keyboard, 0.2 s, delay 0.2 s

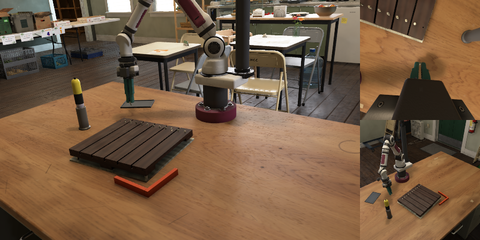R -234 413 1241, -2 99 -15, -96 2 29, 6. Camera 506, -3 38 92, 100 7 0

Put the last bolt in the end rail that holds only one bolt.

> a8 f2 s28 k8 j2 x6
